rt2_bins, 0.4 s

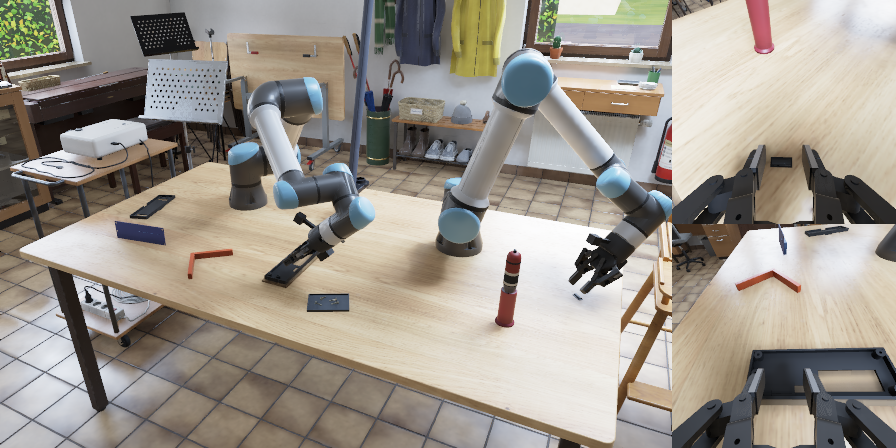R 455 37 71, 6 -76 -64, -100 -2 -6, 43. L 203 795 48, 46 -51 -73, -74 -67 0, 40. Camera 1565 768 819, -79 -42 -44, -46 89 -2

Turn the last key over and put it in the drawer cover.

0 127 128 130 128 128 128 128 128 128 128 128 128 128 134
